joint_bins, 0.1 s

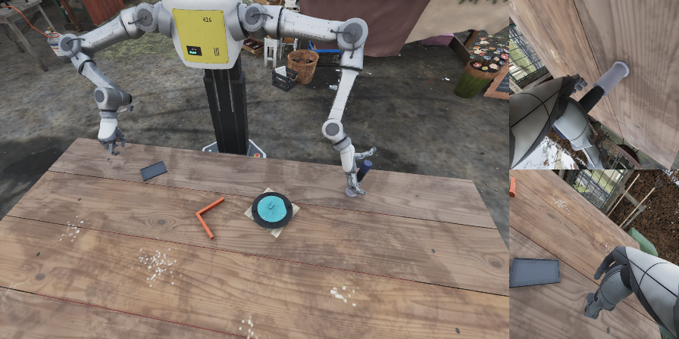R joints 25 75 -60 128 18 -58 78, 524 -332 115, 0 0 -100, 100 0 0, 18, tips 16 27 122, 17 75 123, 7 47 80, -11 43 72. L joints 43 88 -95 94 5 -51 30, 519 750 138, 0 95 -31, -84 17 52, 104, tips 6 38 115, 25 -142 112, 7 -143 113, -12 -143 109. Torso joints 773. Base. Camera 1152 409 870, -62 -12 -78, -16 99 -2

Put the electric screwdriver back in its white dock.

128 128 128 128 128 128 128 45 128 128 128 128 128 128 128 128 128 128 128 128 129 127 129 135 129 120 127 255 128 128 128 128 128 128 128 128 128 128 128 128 128 128 128 128
